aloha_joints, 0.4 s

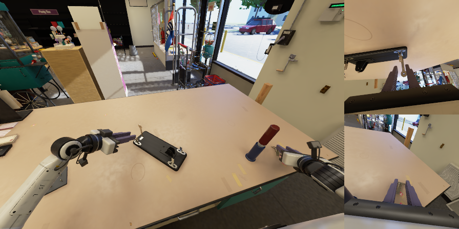R joints -54 45 36 112 6 -35 55, 342 -658 57, 66 -53 -54, -56 -82 13, 27. L joints 27 32 -31 102 -125 55 165, 578 90 106, 55 -59 -59, 73 68 0, 28. Torso joints 347. Base. Head -14 40. Camera 153 -21 567, 75 -19 -64, -25 -97 0
[0.473, 0.551, -0.533, 1.776, -2.182, 0.967, 2.871, 0.22, -0.944, 0.779, 0.632, 1.953, 0.102, -0.607, 0.951, 0.21, 0.347, 0.000, 0.000, 0.000, -0.250, 0.692]

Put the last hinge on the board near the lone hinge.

[0.473, 0.551, -0.533, 1.776, -2.182, 0.967, 2.871, 0.22, -0.930, 0.799, 0.639, 1.939, 0.229, -0.644, 0.996, 0.21, 0.347, 0.000, 0.000, 0.000, -0.250, 0.692]
